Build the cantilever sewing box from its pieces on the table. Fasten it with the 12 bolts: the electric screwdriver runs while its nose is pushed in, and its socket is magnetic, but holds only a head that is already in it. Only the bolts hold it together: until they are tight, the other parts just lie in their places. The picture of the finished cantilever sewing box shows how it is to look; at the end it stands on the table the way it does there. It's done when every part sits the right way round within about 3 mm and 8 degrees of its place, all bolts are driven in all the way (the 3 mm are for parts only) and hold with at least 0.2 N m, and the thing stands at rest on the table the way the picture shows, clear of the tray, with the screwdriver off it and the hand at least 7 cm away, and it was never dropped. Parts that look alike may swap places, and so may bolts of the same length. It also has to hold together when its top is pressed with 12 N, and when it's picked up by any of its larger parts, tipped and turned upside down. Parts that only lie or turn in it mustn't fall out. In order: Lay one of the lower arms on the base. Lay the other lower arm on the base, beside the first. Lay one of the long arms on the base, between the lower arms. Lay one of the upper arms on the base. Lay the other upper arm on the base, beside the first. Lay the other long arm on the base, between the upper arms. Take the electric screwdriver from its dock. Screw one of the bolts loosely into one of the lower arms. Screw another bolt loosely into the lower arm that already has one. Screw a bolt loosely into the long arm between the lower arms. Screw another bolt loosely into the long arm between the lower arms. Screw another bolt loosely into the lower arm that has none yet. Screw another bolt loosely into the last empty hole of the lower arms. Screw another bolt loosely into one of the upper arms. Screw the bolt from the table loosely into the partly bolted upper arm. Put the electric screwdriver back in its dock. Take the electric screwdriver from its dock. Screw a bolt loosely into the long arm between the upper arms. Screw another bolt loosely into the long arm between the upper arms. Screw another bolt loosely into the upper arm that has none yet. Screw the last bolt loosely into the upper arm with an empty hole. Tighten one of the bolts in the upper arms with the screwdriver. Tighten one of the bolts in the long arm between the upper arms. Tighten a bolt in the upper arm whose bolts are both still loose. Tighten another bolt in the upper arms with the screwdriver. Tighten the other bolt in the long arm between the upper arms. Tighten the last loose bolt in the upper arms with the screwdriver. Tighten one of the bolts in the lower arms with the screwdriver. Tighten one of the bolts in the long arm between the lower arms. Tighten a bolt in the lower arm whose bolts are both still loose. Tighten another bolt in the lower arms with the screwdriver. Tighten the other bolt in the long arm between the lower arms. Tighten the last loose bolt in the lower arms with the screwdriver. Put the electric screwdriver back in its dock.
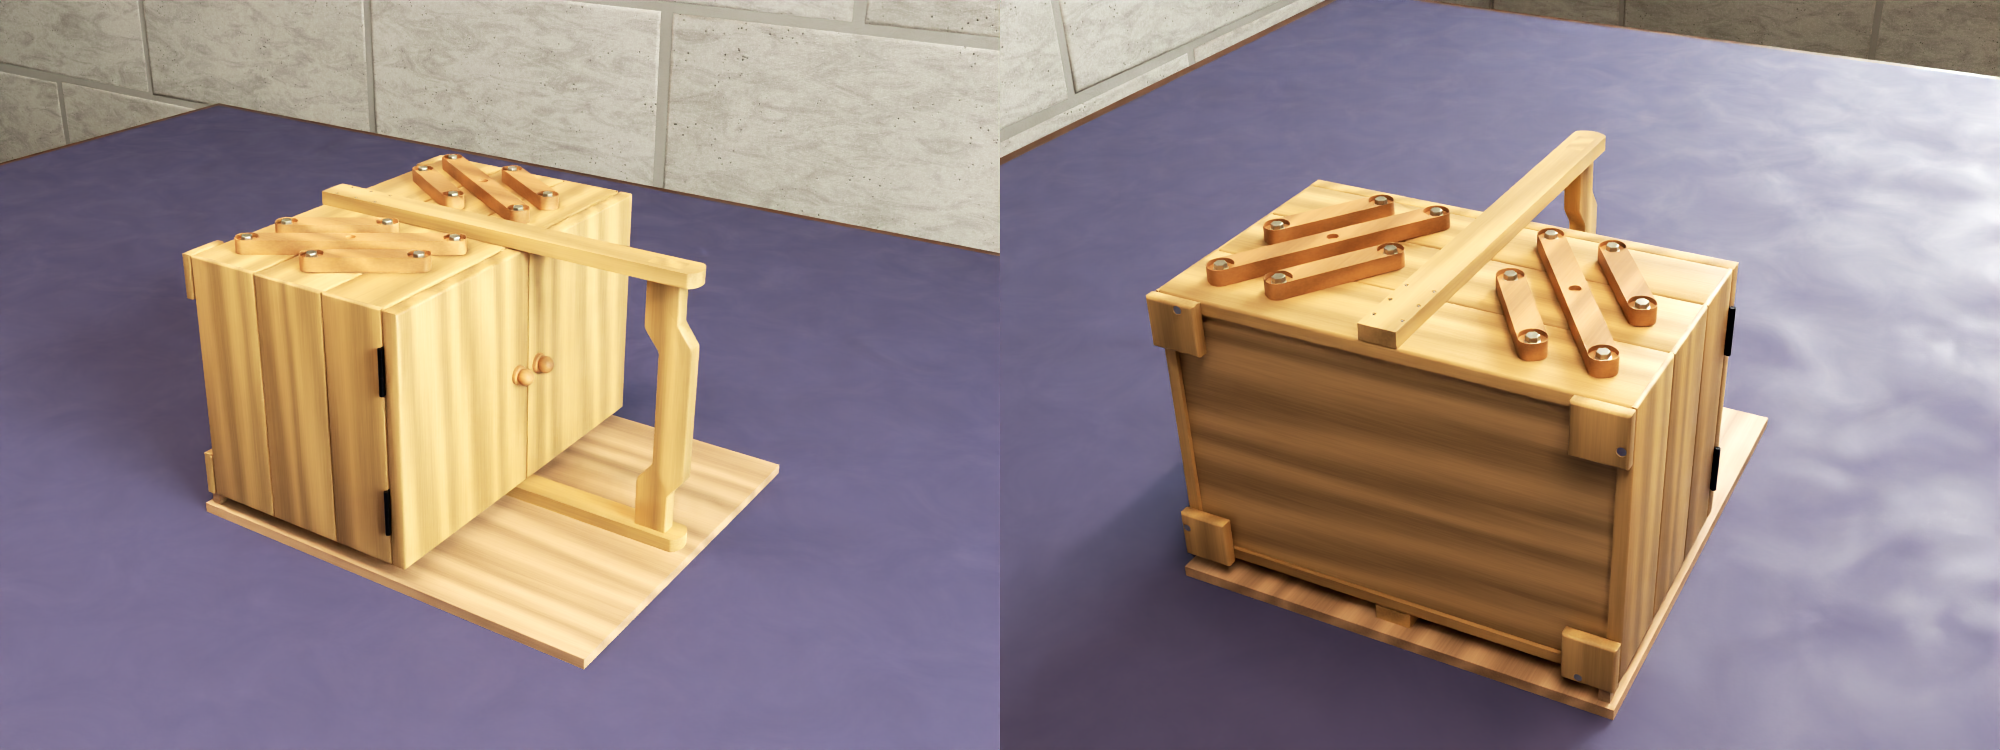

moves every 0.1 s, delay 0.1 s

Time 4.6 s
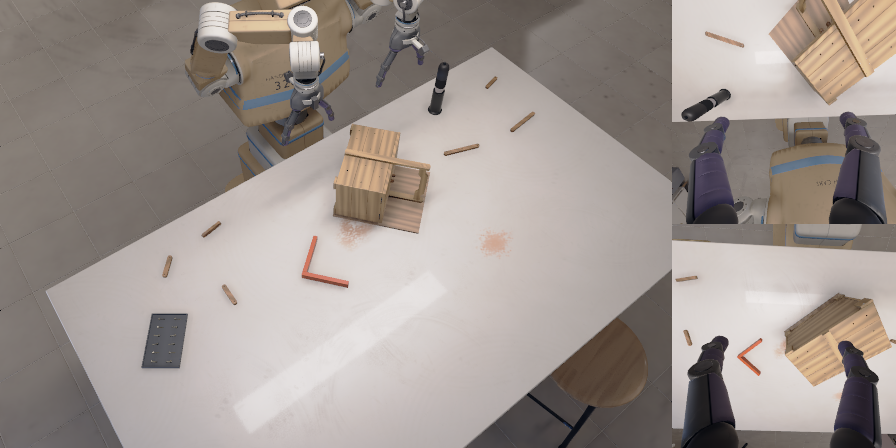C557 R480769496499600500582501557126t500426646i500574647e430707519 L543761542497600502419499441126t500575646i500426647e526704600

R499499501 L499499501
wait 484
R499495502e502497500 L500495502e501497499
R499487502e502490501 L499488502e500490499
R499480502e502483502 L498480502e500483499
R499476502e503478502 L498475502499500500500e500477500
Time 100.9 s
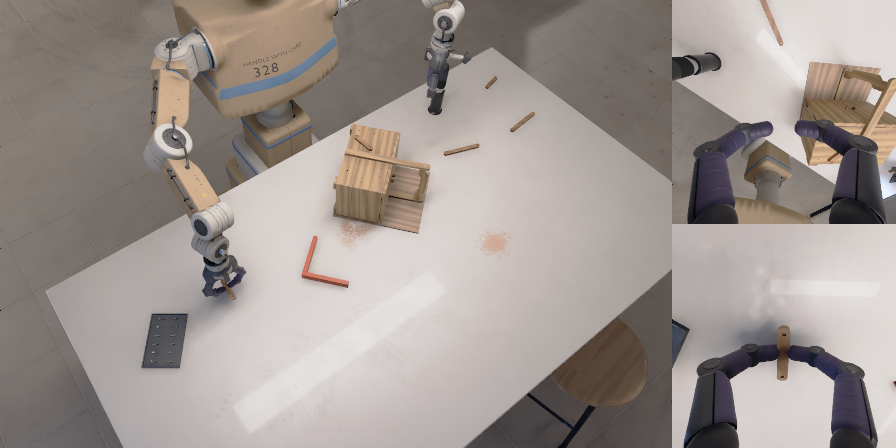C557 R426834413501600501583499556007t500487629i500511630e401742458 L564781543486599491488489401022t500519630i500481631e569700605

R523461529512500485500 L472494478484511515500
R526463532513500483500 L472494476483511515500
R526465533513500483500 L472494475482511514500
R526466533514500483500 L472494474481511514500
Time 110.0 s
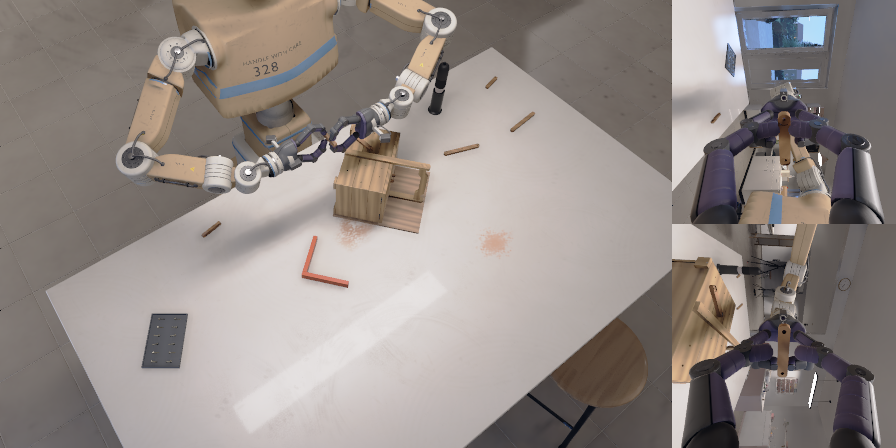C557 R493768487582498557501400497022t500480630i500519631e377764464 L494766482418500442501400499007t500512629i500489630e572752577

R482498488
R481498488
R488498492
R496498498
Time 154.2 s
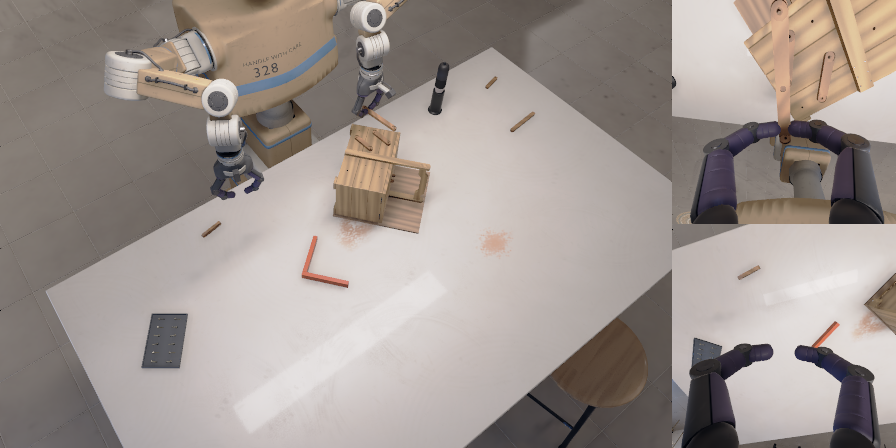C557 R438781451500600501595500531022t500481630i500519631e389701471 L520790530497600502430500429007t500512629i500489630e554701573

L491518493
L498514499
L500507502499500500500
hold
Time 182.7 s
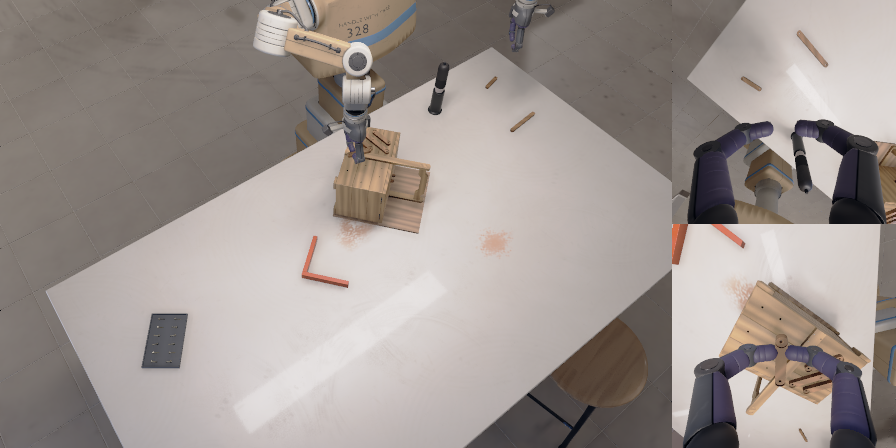C557 R512789490500600499472501596007t500485629i500509630e463708515 L635782595497600499495499400022t500519630i500481631e632702650

R496511498
R496518499
R498519499
R499515500
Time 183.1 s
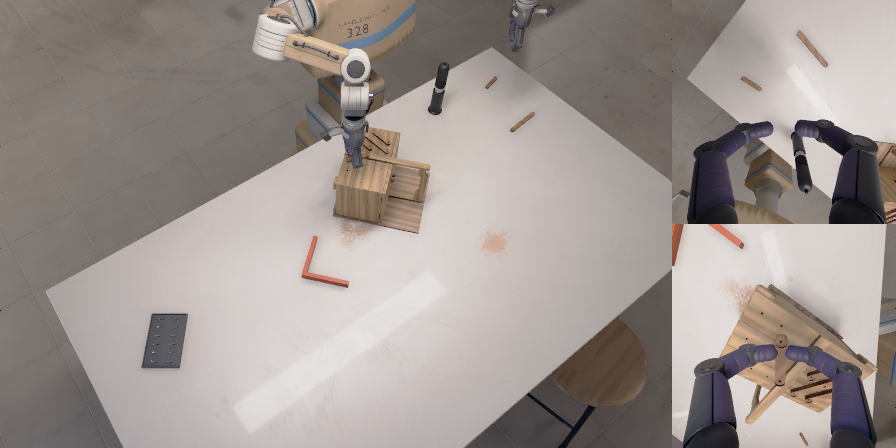C557 R511794489500600499472501596007t500485629i500509630e463711514 L635782595497600499495499400022t500519630i500481631e632702650

R499509501
hold
Rt500508496
Ri500486491
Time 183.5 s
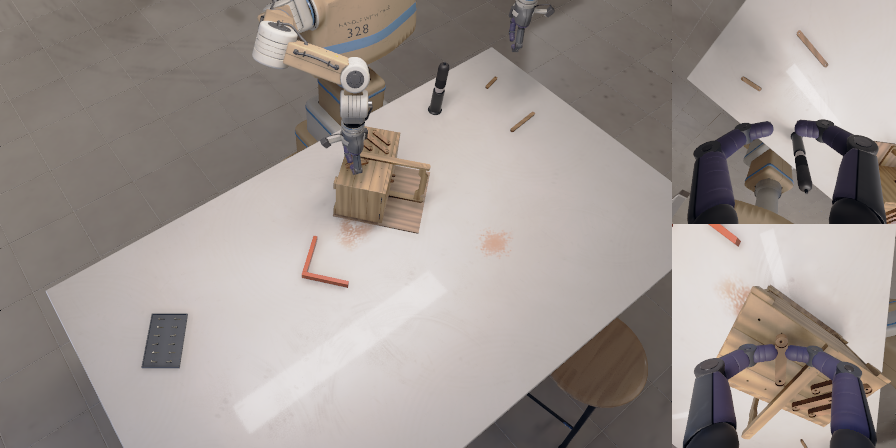C557 R511799489500600499472501596007t500485629i500509630e463714512 L635782595497600499495499400022t500519630i500481631e632702650

hold
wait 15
R500502501500498499500
R500504501500496499500
R499504501
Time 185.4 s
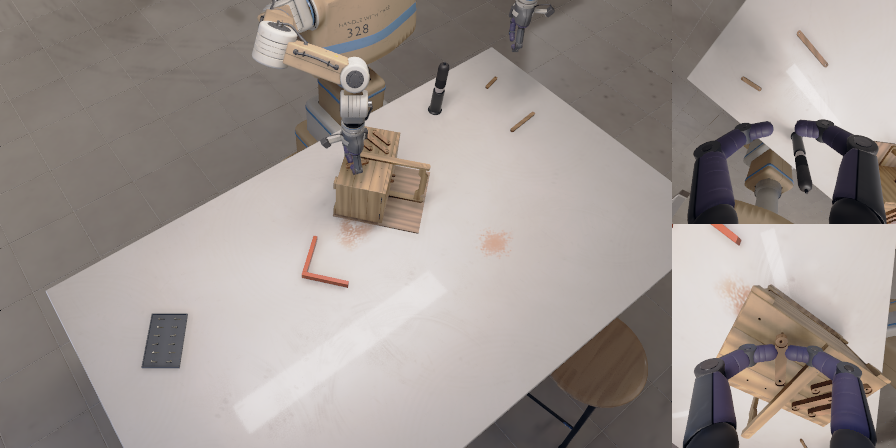C557 R511800489501600499470501595007t500485629i500509630e462714512 L635782595497600499495499400022t500519630i500481631e632702650

R498504502t500506497i500490494
R498503502t500502499i500497498
R499502501t500499500i500501500
R500501501t500498500i500501500
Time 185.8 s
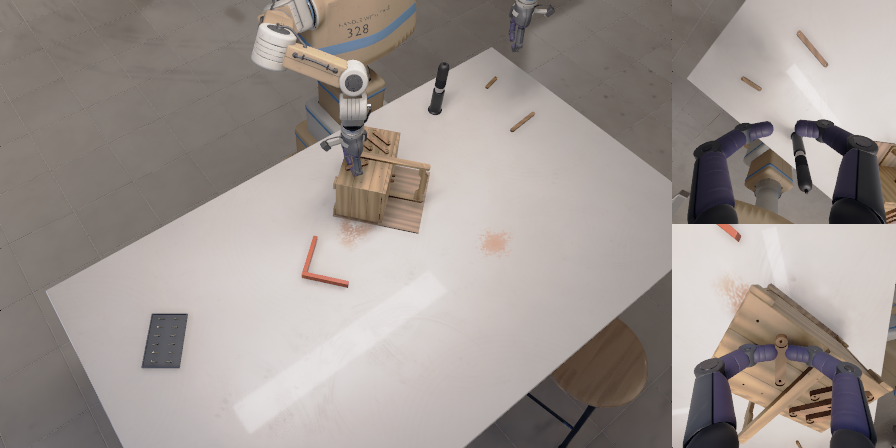C557 R511802489501600499469501595008t500485629i500509630e462715512 L635782595497600499495499400022t500519630i500481631e632702650

R499501501t500499500
R499500501t500498500i500502500
R499500501t500497500i500503500
hold
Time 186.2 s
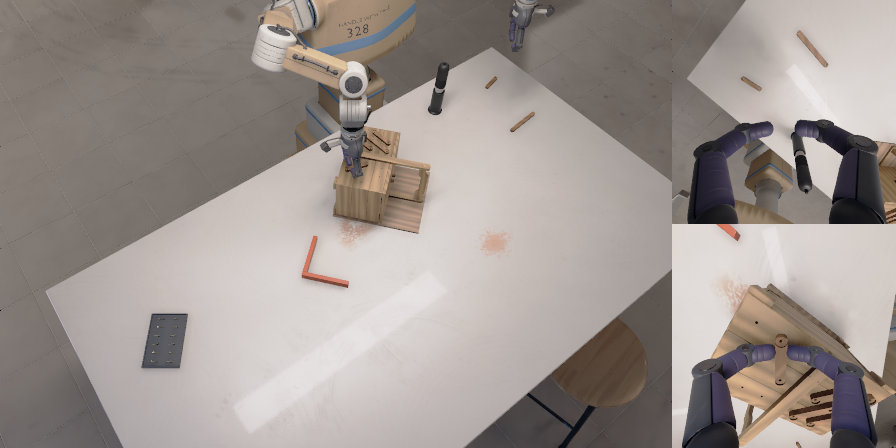C557 R511803489500600499469501595011t500483630i500511631e462716511 L635782595497600499495499400022t500519630i500481631e632702650

Rt500501500i500504500
hold
hold
R500498500
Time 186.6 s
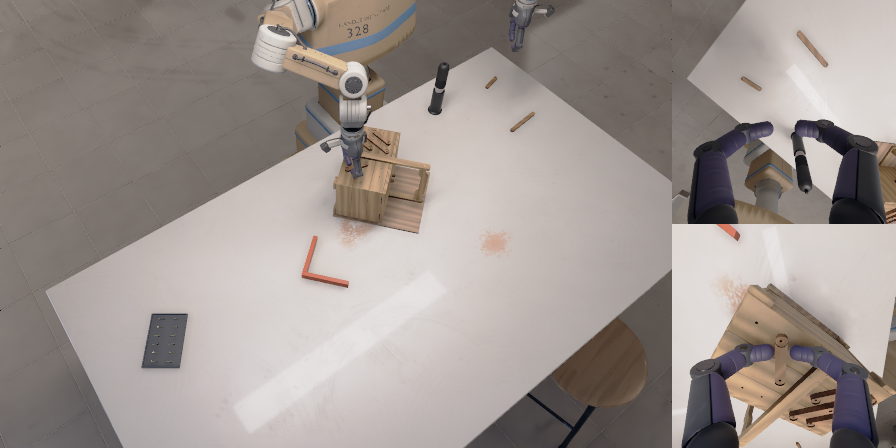C557 R511803489501600499469501595016t500482630i500514630e462716511 L635782595497600499495499400022t500519630i500481631e632702650

R500497499
R500498500
hold
Ri500501500
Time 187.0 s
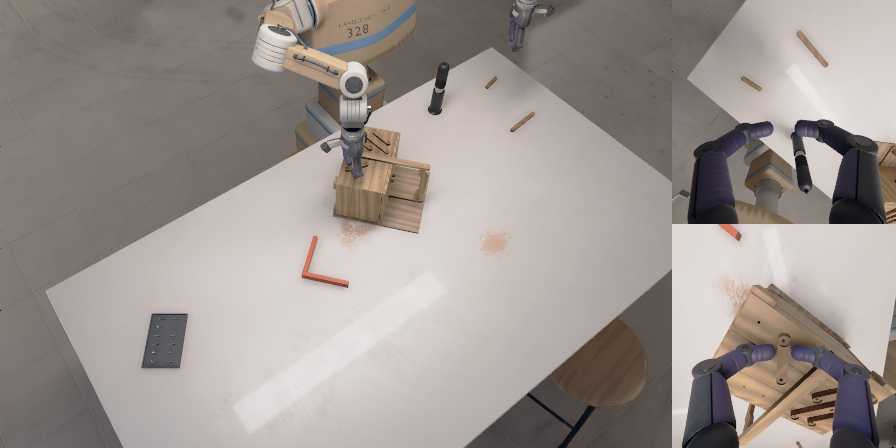C557 R511803488500600499469501595016t500483630i500515630e462716512 L635782595497600499495499400022t500519630i500481631e632702650

hold
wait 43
R499497501 L499502502500498500500
R499495501 L499506504500496500500
R500492501 L499515509500491500500
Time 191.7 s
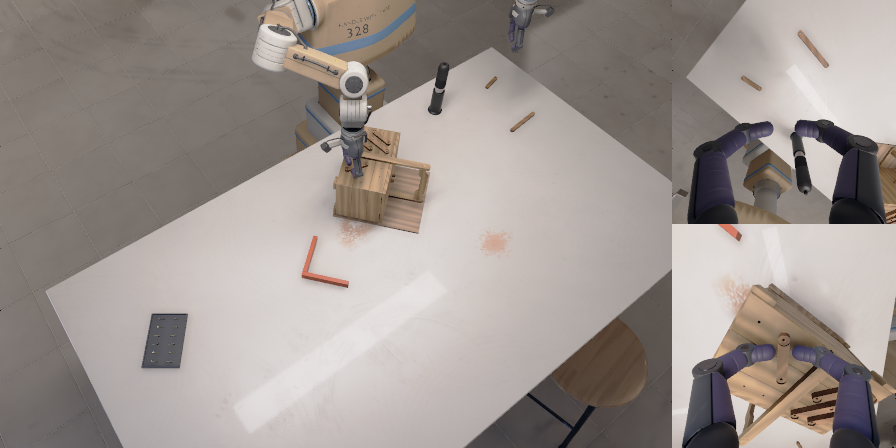C557 R511802488501600499469501595017t500483630i500516631e462716512 L635783596497600499497499400022t500519630i500481631e632702650

R500490501 L499525515500485500500
R499486502 L499534519499480500500
R499483503t500499500i500501500 L499540521499477500500
R498480504t500498500i500503500 L499544521500476500500
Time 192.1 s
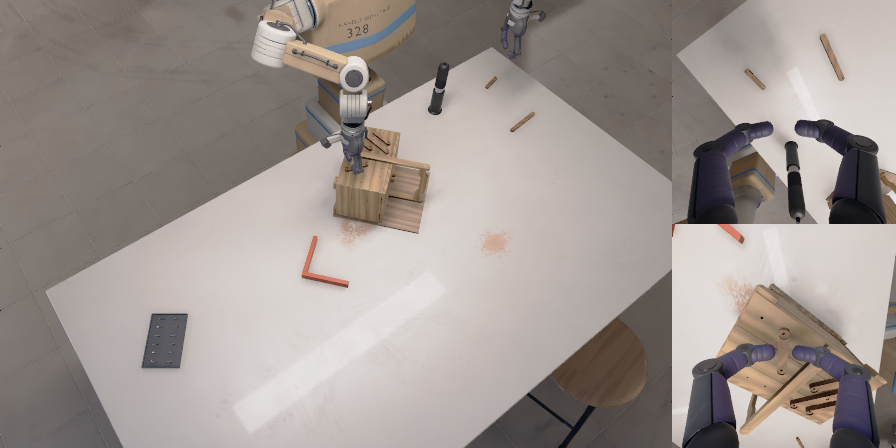C557 R511797489501600499469502595017t500483629i500516631e462713513 L635799603498600498527499404022t500519630i500481631e639712656

R496478507 L500544521500476500500e512525508
R494477510 L500545522500475500500e513530511
R492478513e495485509 L500543523499475500500
R492480514e495482511 L500543523499476500500e511537513
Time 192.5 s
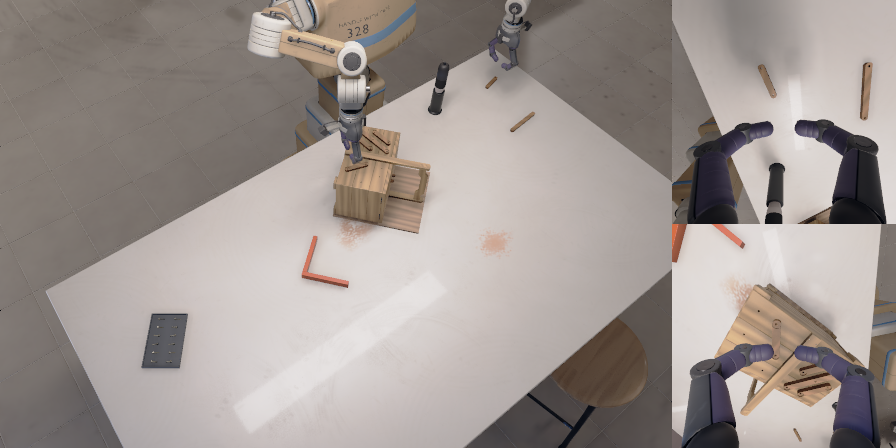C557 R509787492501600498469502595021t500481630i500519631e459707516 L636819612498600498561499420022t500519630i500481631e644725661

R492484513 L499541519500480500500
R493488510 L500537513500486500500e506532505
R495491506 L500531507499492499500
R496493505 L500524503e502521500
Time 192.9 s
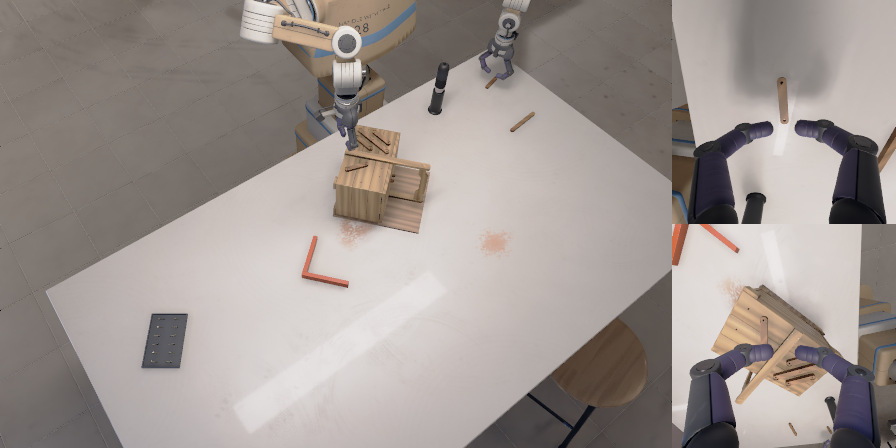C557 R507782497501600498469502595022t500481630i500519631e455703519 L636836618499600497577499436022t500519630i500481631e647738663

R496494505 L500517501
L500509500500500500500
R498498501
hold
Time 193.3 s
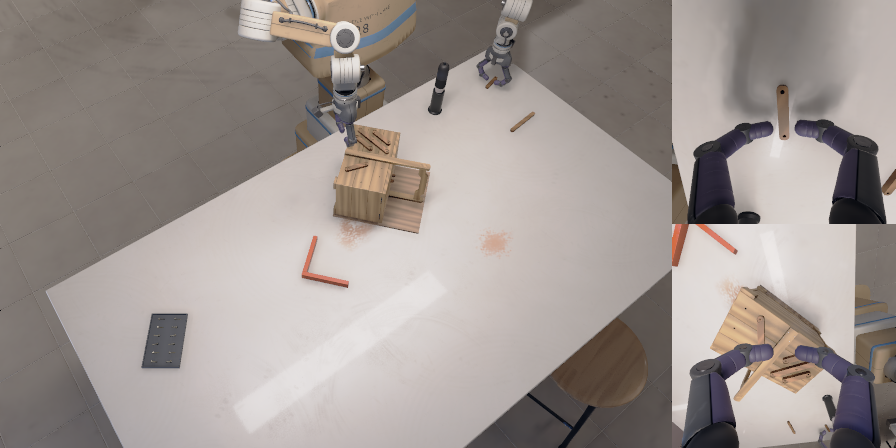C557 R506780498501600499468501595022t500481630i500519631e454702520 L637842618499600497577499437022t500519630i500481631e647742663

R499499501
hold
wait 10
L499499501
L499501502
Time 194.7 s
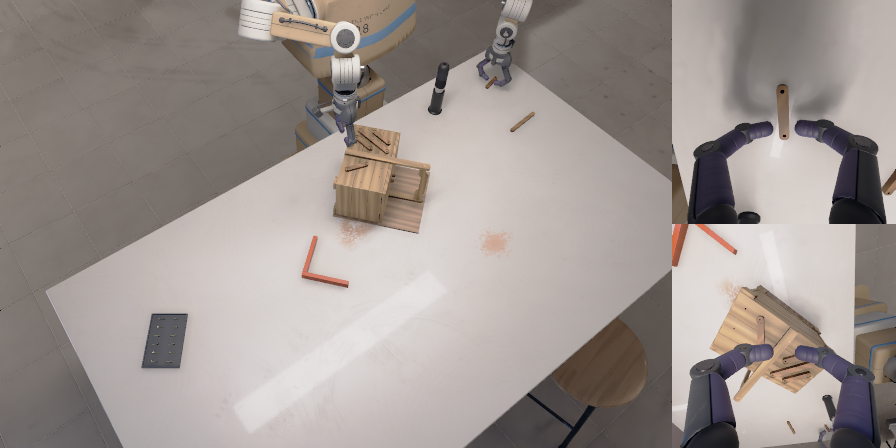C557 R506780498500600499469501595022t500481630i500519631e455702520 L637841618499600497577499437022t500519630i500481631e647742663

L500502503499499500500
L500503503
L500503502500500500500
L500504501
